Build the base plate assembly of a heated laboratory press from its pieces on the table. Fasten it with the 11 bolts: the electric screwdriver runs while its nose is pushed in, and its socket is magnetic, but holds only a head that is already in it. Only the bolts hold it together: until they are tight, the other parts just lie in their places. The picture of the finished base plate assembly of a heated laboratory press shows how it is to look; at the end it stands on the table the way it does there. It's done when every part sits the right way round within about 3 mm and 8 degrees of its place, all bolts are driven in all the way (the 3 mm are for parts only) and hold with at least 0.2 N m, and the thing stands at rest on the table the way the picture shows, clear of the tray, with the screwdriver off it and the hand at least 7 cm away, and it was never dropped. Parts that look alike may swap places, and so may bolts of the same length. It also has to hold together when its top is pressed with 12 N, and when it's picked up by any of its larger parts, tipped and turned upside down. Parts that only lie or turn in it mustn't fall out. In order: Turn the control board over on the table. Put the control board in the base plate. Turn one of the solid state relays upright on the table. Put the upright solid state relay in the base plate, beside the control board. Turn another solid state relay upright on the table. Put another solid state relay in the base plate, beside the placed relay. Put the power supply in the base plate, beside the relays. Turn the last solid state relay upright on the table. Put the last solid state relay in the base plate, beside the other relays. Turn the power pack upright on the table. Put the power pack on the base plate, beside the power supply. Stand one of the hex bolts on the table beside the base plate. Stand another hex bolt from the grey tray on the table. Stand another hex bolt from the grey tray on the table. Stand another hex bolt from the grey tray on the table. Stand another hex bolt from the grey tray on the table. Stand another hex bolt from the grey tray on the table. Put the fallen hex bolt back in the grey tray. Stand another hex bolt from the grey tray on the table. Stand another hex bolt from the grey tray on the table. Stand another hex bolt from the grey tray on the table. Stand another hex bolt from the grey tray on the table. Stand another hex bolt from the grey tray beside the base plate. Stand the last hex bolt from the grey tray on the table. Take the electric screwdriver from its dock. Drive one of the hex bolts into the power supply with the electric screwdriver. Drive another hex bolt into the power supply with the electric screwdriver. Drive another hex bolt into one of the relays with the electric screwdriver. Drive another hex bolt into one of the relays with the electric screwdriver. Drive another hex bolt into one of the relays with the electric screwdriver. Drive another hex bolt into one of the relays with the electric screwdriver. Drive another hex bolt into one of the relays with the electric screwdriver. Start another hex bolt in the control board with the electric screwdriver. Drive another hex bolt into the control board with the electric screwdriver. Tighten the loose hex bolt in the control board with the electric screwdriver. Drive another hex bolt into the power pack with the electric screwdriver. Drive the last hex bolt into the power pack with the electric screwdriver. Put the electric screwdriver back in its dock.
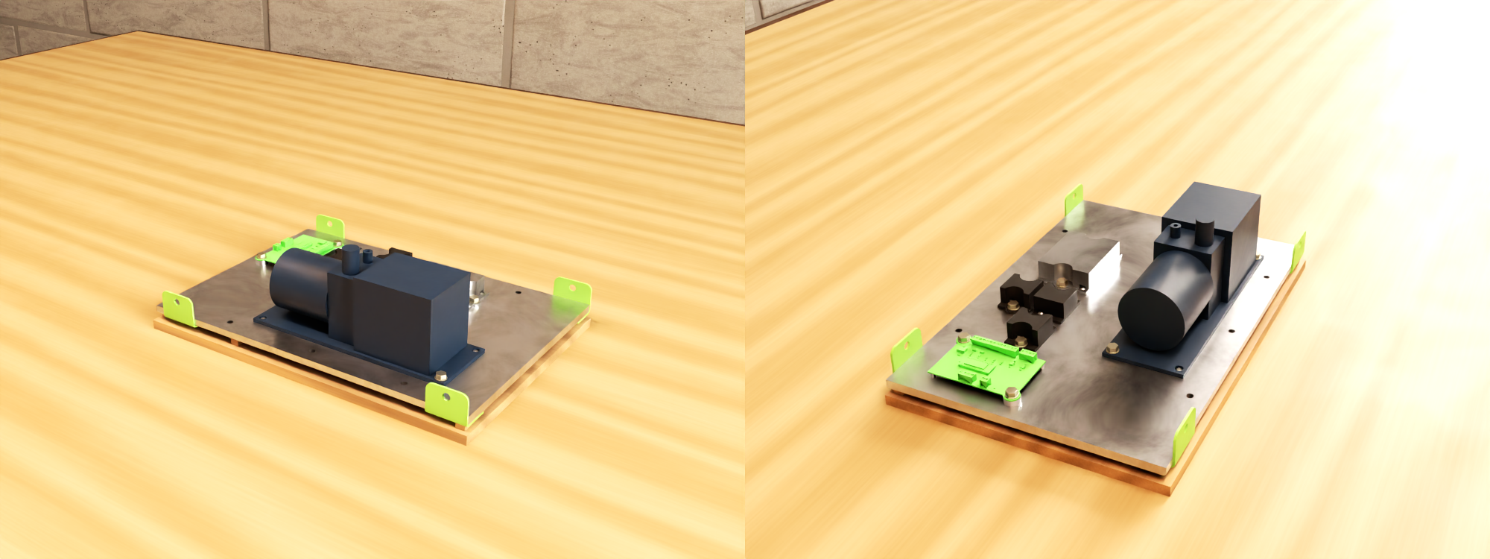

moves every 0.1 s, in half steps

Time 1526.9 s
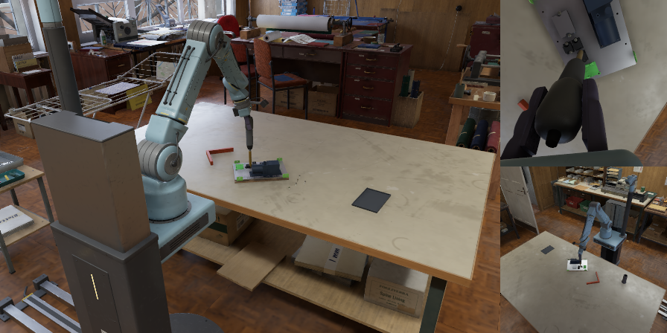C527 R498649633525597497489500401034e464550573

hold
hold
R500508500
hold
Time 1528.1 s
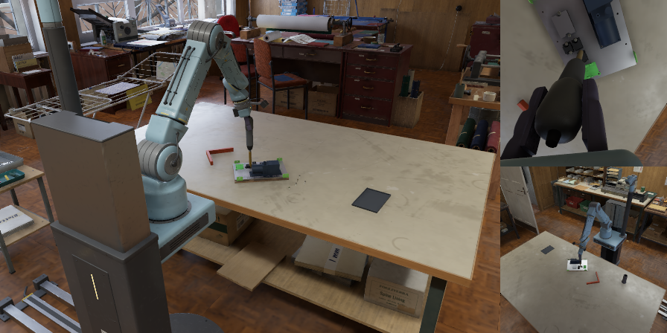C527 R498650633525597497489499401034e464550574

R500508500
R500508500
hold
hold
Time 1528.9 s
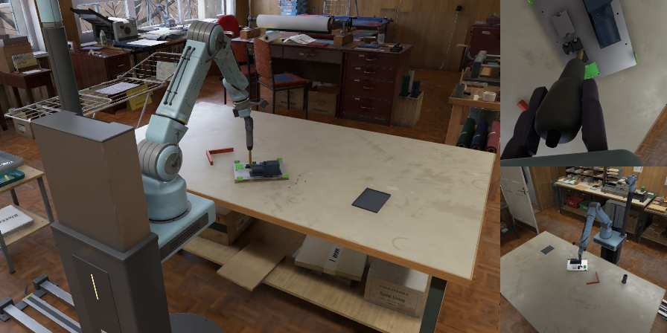C527 R497650633526597497489499401034e464550574

R500508500
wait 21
R502502499
R504498501
R503498501
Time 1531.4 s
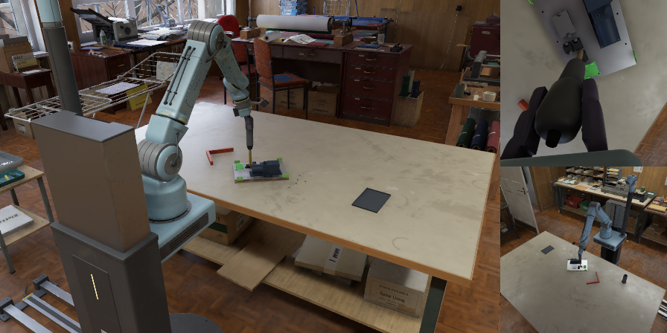C527 R498649633525597496489499401034e464550574

R502504499
R500510500
R502514499
hold
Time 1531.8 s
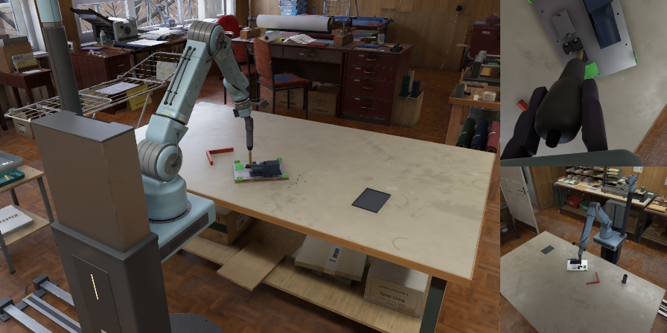C527 R498650633525597497490499401034e464550574

hold
hold
R500508500500502500500
hold
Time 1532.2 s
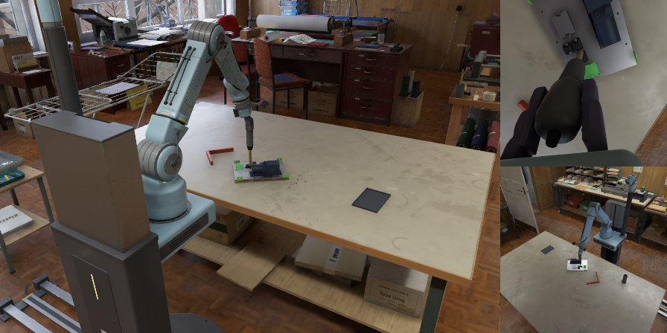C527 R498650633525597497489500401034e464550574

hold
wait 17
R502506499
R500502500
R500498500
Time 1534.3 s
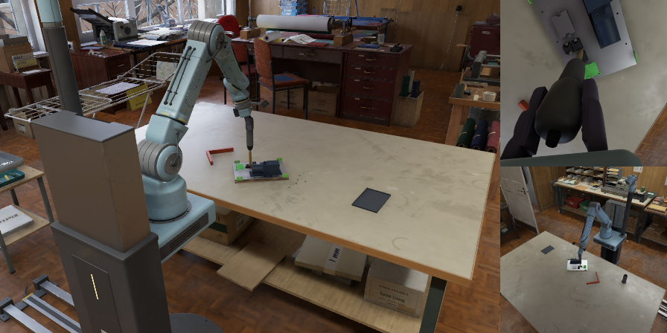C527 R498650633525597497489500401034e464550574

R498494501
R500490500
R500478500
R498466501
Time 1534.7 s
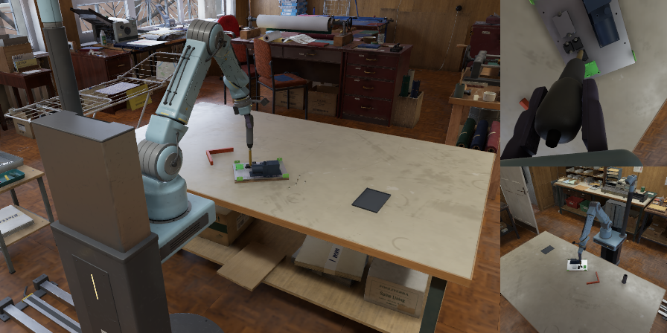C527 R498647633525597496488499401034e464549573

R498460501
R500458500
R500466500
R500476500
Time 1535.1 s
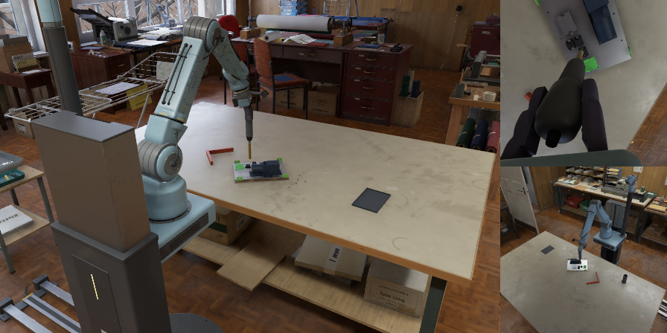C527 R497639633525597497489499401034e462546569

hold
hold
R500498500
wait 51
R502498499
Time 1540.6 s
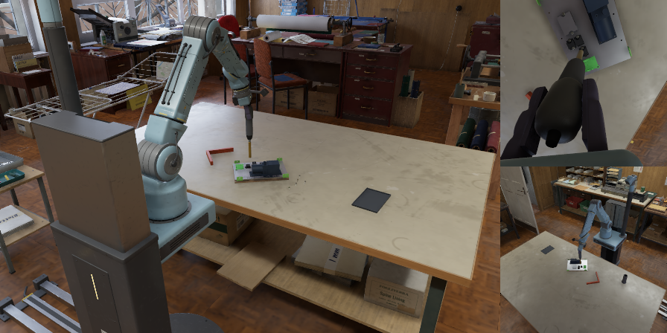C527 R498638633525597496488499401034e462546569

R508490497
R519480493
R538470487500502500500
R558468479500504500500
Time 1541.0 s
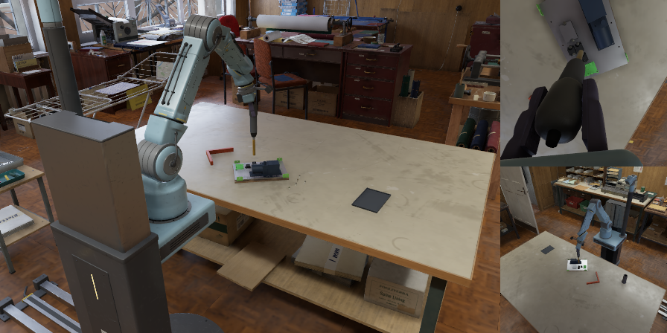C527 R504634631525597496487499401034e463545567

R574476476500506500500
R580486474502506499500
R584496472502506499500
R583502470500506500500
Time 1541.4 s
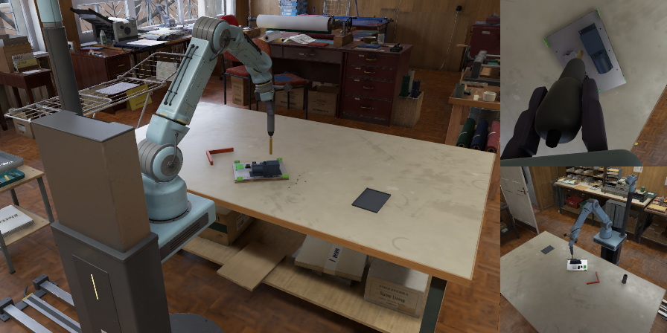C527 R521632624525597495483500401034e470547564

R581510471500506500500
R584518472499506498500
R579528472499506498500
R575540473502506499500
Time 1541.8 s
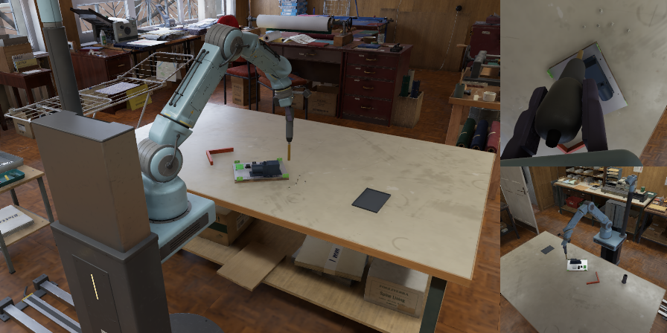C527 R539637618525597494478499402034e479552564

R558548479502504499500
R543552484500504500500
R524544491
R513530495
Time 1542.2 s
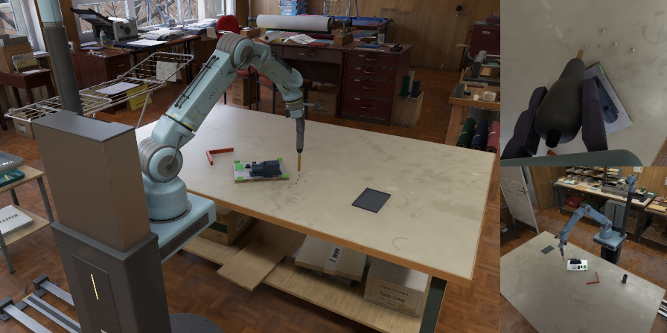C527 R548647615524597493476499403034e487559565

R504514499
hold
hold
hold
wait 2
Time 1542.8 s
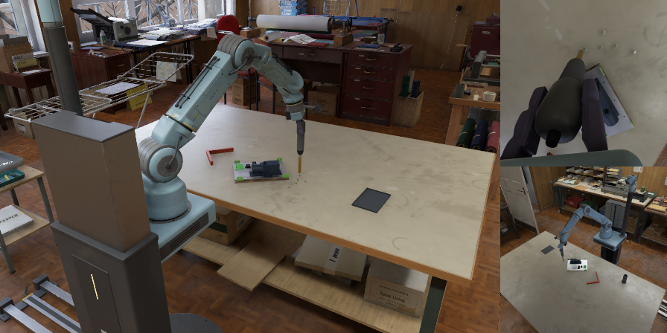C527 R548649615524597493476499403034e488560565

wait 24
R499498498
R499500496
R500500494
R501502491
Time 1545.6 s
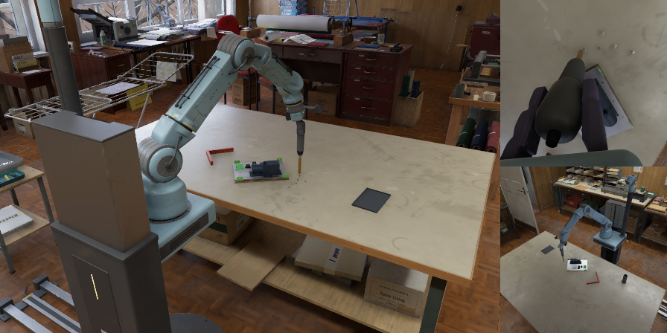C527 R548649614524597493476499403034e488560565

R500502489
R499502492
R501502496
R499500498
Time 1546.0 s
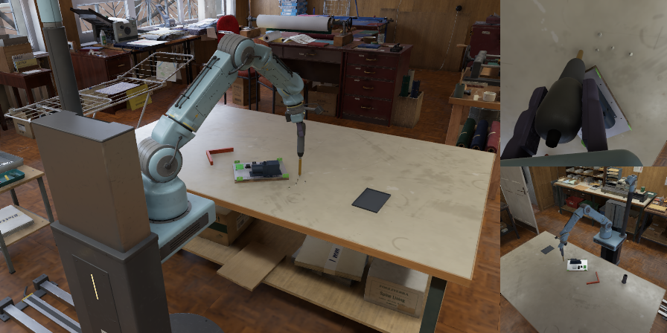C527 R548650613524597493476499403034e488559564

hold
hold
R500498500
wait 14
R500500500
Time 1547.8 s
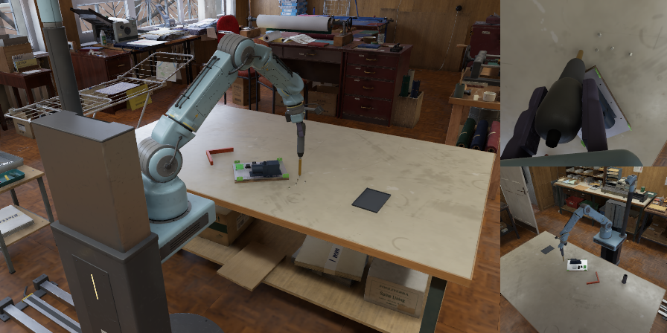C527 R548650613524597493476499403034e488559564

R500504500e499512498
R500504500
hold
hold
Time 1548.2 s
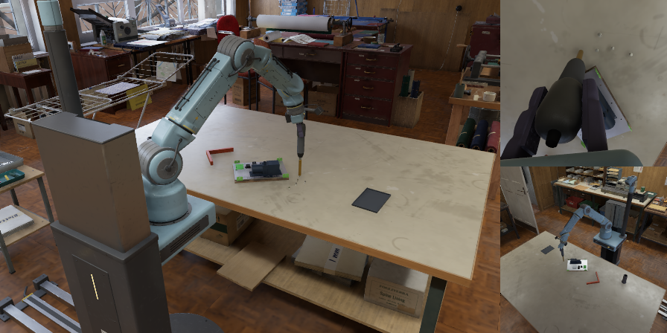C527 R548651613524597493476499403034e488561564

hold
hold
hold
hold
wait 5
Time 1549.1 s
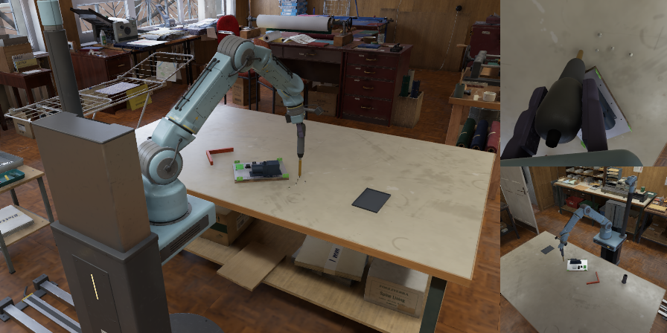C527 R548651613524597493476499403034e488561564

hold
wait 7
R500500500
hold
hold
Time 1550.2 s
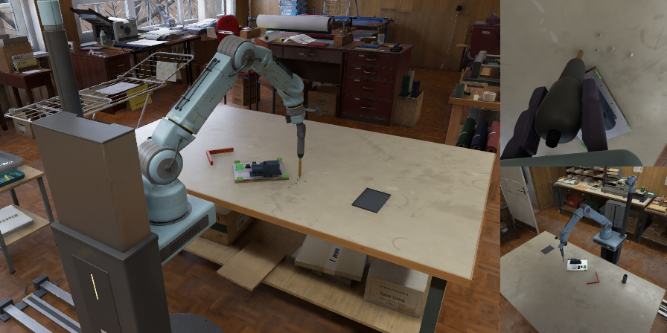C527 R548651613524597493476499403034e488561564

hold
hold
hold
hold
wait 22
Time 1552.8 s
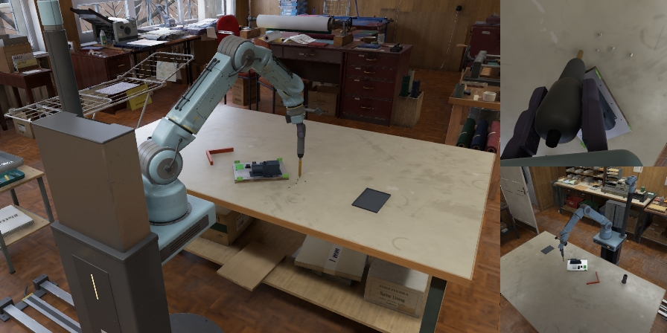C527 R548651613524597493476499403034e488561564

hold
hold
R500492500
R496480499
R492466501
